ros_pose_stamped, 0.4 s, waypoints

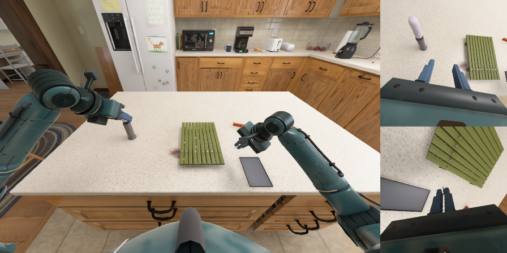R 500 -215 106, 39 24 -89, 66 60 45, 6. L 491 246 262, 64 -11 -76, -17 -98 0, 45. Base. Head 0 39. Camera 115 0 523, 78 0 -63, 0 -100 0
right_pose: {position: {x: 0.5002, y: -0.2146, z: 0.1060}, orientation: {x: 0.403, y: 0.884, z: 0.197, w: 0.130}}
right_gripper: {position: 0.0061}
left_pose: {position: {x: 0.4908, y: 0.2461, z: 0.2617}, orientation: {x: 0.936, y: -0.083, z: 0.342, w: 0.028}}
left_gripper: {position: 0.0450}
base: {forward: 0.0000, left: 0.0000, turn_left: 0.000}
head: {pan: 0.001, tilt: 0.679}

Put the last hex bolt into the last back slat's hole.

right_pose: {position: {x: 0.5042, y: -0.1897, z: 0.1086}, orientation: {x: 0.200, y: 0.946, z: 0.144, w: 0.209}}
right_gripper: {position: 0.0033}
left_pose: {position: {x: 0.4905, y: 0.2460, z: 0.2620}, orientation: {x: 0.936, y: -0.083, z: 0.342, w: 0.028}}
base: {forward: 0.0000, left: 0.0001, turn_left: 0.000}
head: {pan: -0.001, tilt: 0.679}
